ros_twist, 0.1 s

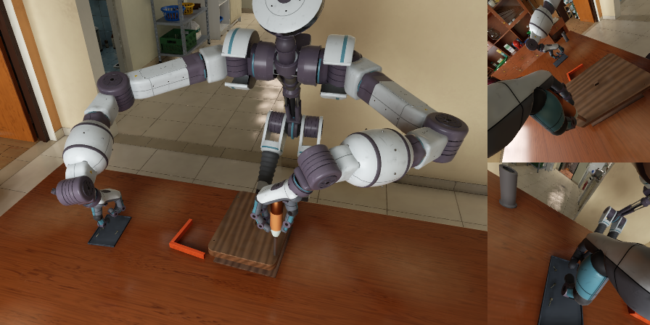R 677 -497 29, 0 0 -100, -99 16 0, 6, tips 24 39 133, 26 77 136, 8 54 93. L 742 105 215, 4 5 -100, 9 99 6, 25, tips 21 -34 153, 33 -80 154, 9 -78 154. Base. Camera 1537 259 971, -79 -24 -56, -28 96 -2

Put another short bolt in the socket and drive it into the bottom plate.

right_twist: {linear: {x: 0.000, y: 0.000, z: 0.000}, angular: {x: 0.00, y: 0.00, z: 0.00}}
right_gripper: {position: 0.006}
right_thumb: {thumb_x: 0.000, thumb_y: 0.000, thumb_z: 0.000}
right_index: {index_x: 0.000, index_y: 0.000, index_z: 0.000}
right_middle: {middle_x: 0.000, middle_y: 0.000, middle_z: 0.000}
left_twist: {linear: {x: -0.004, y: -0.002, z: -0.008}, angular: {x: 0.00, y: 0.00, z: 0.00}}
left_gripper: {position: 0.009}
left_thumb: {thumb_x: 0.000, thumb_y: 0.000, thumb_z: 0.000}
left_index: {index_x: 0.000, index_y: 0.000, index_z: 0.000}
left_middle: {middle_x: 0.000, middle_y: 0.000, middle_z: 0.000}
cmd_vel: {linear: {x: 0.000, y: 0.000}, angular: {z: 0.00}}
